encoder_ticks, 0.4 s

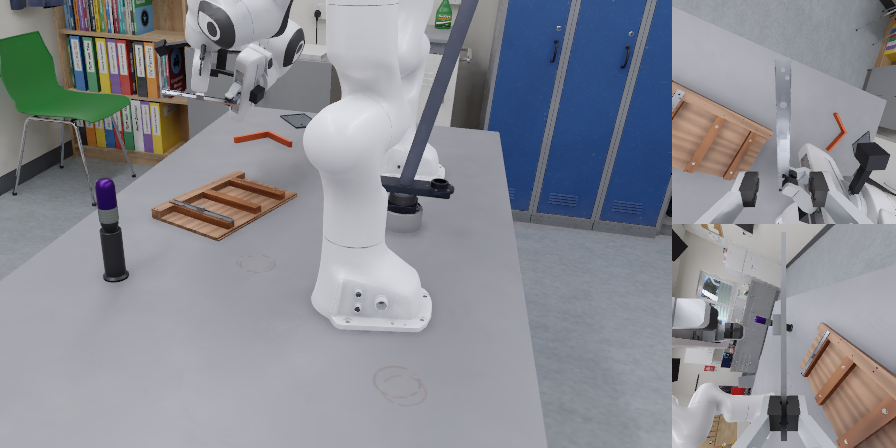R joints -12 -5 30 154 113 60 99, 457 -103 231, 27 92 -30, 26 -37 -89, 4. L joints 17 4 26 130 11 20 50, 504 -50 291, 26 -36 -89, 23 -88 42, 42. Camera -71 1325 632, 15 -89 -44, -98 -19 5
1914,1989,2388,3803,3329,2735,3179,4,2241,2089,2342,3533,2168,2278,2618,42

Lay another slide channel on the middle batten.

1914,1989,2388,3803,3329,2736,3179,1,2261,2140,2321,3511,2074,2264,2692,52
